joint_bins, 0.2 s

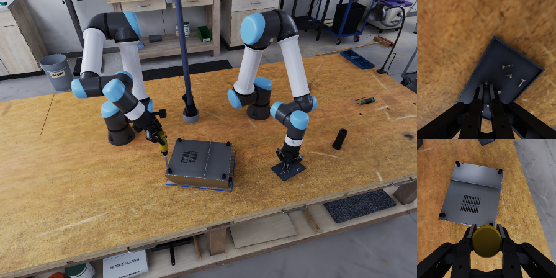R joints -4 -21 125 109 61 -82, 425 -195 267, 11 48 -87, 98 -20 1, 36. L joints -13 13 131 145 88 -55, 515 379 29, 4 -3 -100, 67 74 0, 8. Camera 1235 -185 999, -71 17 -69, 25 97 -2

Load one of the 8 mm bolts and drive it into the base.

128 129 128 128 128 128 78 128 128 128 128 128 128 27
